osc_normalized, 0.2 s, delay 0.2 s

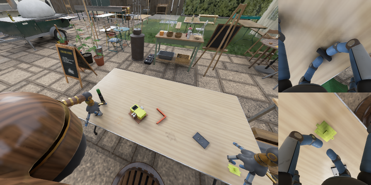R 458 -566 814, 0 0 -100, 8 100 0, 22, tips 0 -21 163, 147 0 157, 0 21 163, -146 0 157. L 427 645 765, 0 0 -100, -5 -100 0, 21, tips 0 20 163, 143 0 160, 0 -20 163, -146 0 158. Base. Head 23 46. Camera 108 31 1643, 64 27 -72, 38 -92 0

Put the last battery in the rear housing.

[0.000, 0.000, 0.000, 0.000, 0.000, 0.000, 0.77, 0.000, 0.000, 0.000, 0.000, 0.000, 0.000, 0.000, 0.000, 0.000, 0.000, 0.000, 0.000, 0.000, 0.000, 0.000, 0.000, 0.000, 0.000, 0.94, 0.000, -0.019, 0.000, 0.000, 0.000, 0.000, 0.000, 0.018, 0.000, 0.000, 0.000, 0.000, 0.000, 0.000, 0.000, 0.000, 0.000]
